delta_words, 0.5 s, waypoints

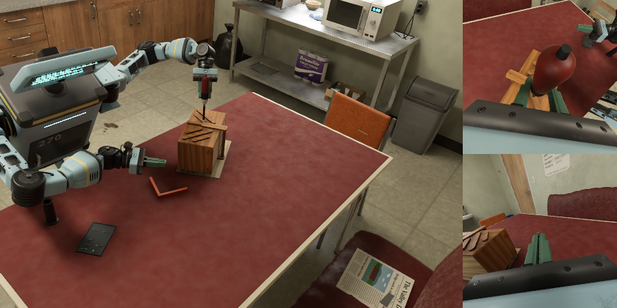R -184 965 1230, 99 10 8, 8 0 -100, 2. L -47 864 1619, 5 69 -72, -100 0 -7, 33. Base. Camera 1174, 5 59 81, 100 -8 0

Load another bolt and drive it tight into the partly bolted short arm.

R right 0 close 2 L right 1 down 6 tipaway 0 close 10
